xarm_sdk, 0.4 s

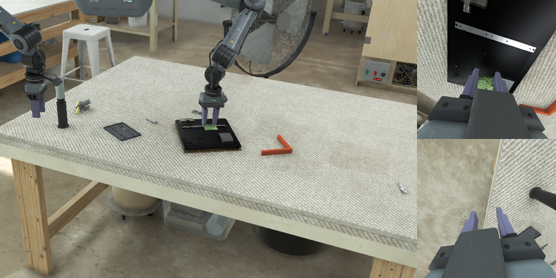R 380 -259 911, 0 -1 -100, -100 10 0, 44. L 306 400 844, 3 -6 -100, -21 98 -6, 35. Base. Camera 2073 199 1663, -89 10 -45, 9 99 6
right.set_servo_cartesian([379.6, -259.0, 911.3, 179.9, -0.6, -95.5])
right.set_gripper_position(398)
left.set_servo_cartesian([305.8, 399.5, 844.2, -176.5, 1.2, -167.9])
left.set_gripper_position(318)
base.move(0.0, 0.0, 0.0)

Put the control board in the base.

right.set_servo_cartesian([379.9, -259.0, 911.9, 180.0, -0.6, -95.5])
left.set_servo_cartesian([335.1, 338.2, 828.9, -179.8, 0.6, -172.8])
left.set_gripper_position(0)
base.move(0.1, 0.0, 0.0)
